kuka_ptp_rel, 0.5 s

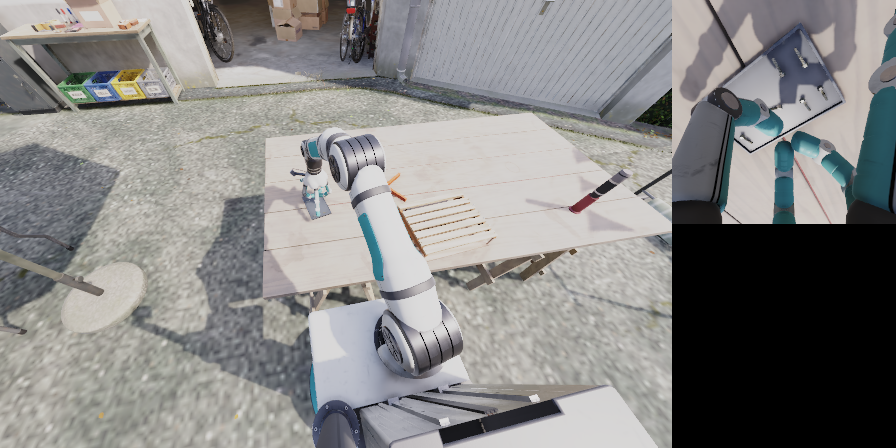R joints -11 56 69 0 54 89, 715 129 810, -1 -1 -100, 21 -98 1, 14, tips 0 -15 133, 112 -37 130, 9 12 133, -9 12 132, -113 -37 129. Torso joints 637. Base. Head -11 55. Camera 15 174 1573, 57 -11 -82, -18 -98 0

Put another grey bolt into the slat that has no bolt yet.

PTP_REL {A1 0.30, A2 2.77, A3 -3.19, A4 0.45, A5 0.27, A6 -5.56}
GRIP(17.5)
SET_thumb({thumb_x 0.0, thumb_y -2.0, thumb_z -0.1})
SET_middle({middle_x 0.5, middle_y 2.4, middle_z 0.4})
